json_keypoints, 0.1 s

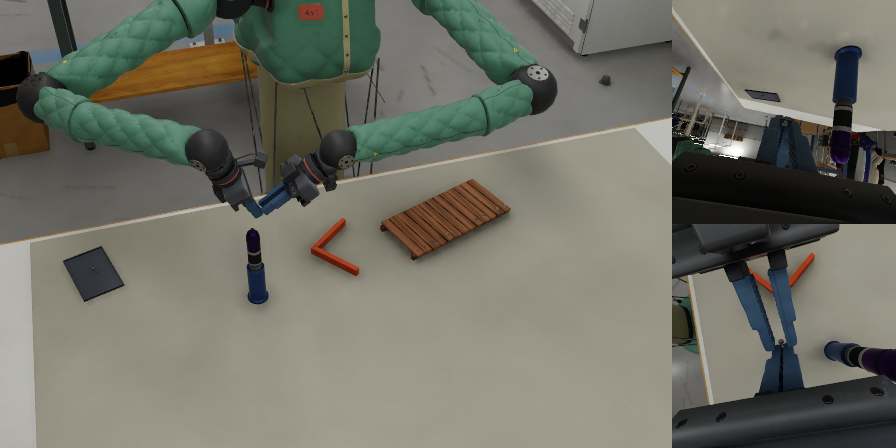R 663 -322 167, 0 43 -90, 100 -1 0, 2. L 663 -298 176, -1 -82 -58, 100 -1 0, 13. Base. Camera 1988 -552 1357, -70 22 -68, 29 96 1
{"right": {"points": [662.3, -373.8, 275.2, 652.0, -322.0, 166.9, 673.6, -322.3, 166.9]}, "left": {"points": [664.0, -200.4, 245.6, 679.9, -298.5, 176.3, 646.4, -298.3, 176.4]}, "base": [0.0, 0.0, 0.000]}

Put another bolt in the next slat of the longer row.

{"right": {"points": [662.0, -373.6, 275.4, 652.5, -321.8, 167.1, 672.7, -322.1, 167.1]}, "left": {"points": [663.2, -200.5, 245.6, 673.3, -298.8, 176.8, 652.8, -298.7, 176.6]}, "base": [0.0, -0.1, 0.000]}
